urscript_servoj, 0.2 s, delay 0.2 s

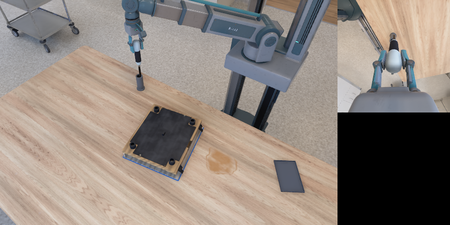R joints 47 108 97 97 0 -108 63, 476 -454 304, -1 1 -100, 94 -33 -1, 36. Torso joints 605. Base. Camera 1216 299 1032, -52 -40 -76, -59 80 -2
servoj([0.8174, 1.8764, 0.097, 0.097, 0.0033, -1.8810, 1.0927])
rq_move(161)
set_torso([0.605])
set_base([0.000, 0.000, 0.0000])

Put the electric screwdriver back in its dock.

servoj([0.8710, 1.8526, 0.100, 0.101, -0.0041, -1.8548, 1.0370])
rq_move(255)
